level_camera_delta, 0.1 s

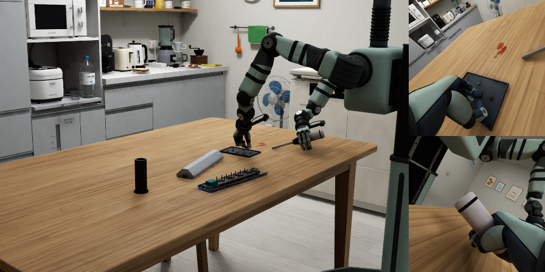R 448 541 2135, 17 81 -56, -38 -47 -79, 0, tips 13 40 101, 18 43 103, 4 30 98, -10 38 99. L 181 541 2100, 28 96 5, 45 -9 -89, 1, tips 14 -29 91, 15 -50 92, 5 -36 62, -9 -34 55. Base. Camera 1326, 0 23 97, 100 -1 0

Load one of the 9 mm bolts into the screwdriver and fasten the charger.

R499500501500500500500t508524486i498477485m500496497r501499500 L500500500500500500499t500500500i500500500m500500500r500500500 B500500500
